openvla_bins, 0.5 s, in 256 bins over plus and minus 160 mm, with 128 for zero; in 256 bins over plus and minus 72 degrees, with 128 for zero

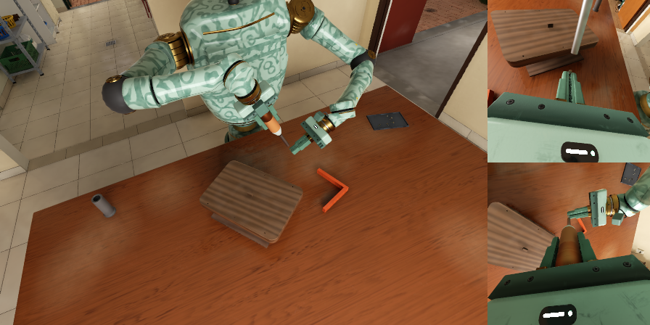R 79 -126 802, 49 44 75, 79 -59 -16, 34. L 181 -46 947, -74 63 23, -37 -67 64, 2. Base. Camera 840, -11 -65 -75

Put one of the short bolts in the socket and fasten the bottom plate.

128 128 128 128 128 128 57 120 121 114 128 128 128 10 128 128 128
